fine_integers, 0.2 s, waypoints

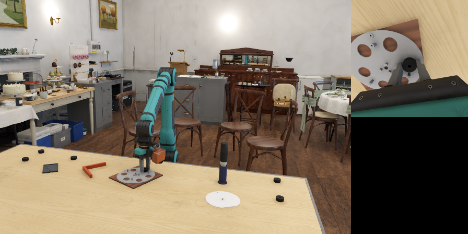R 568 -205 27, 0 1 -100, -65 76 0, 35. Base. Camera 2099 -322 671, -96 17 -23, 18 98 2
56758,-20507,2670,-10816,29440,69,3516,0,0,0

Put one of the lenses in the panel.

56691,-20458,2505,-10819,29441,77,3121,0,-2,0
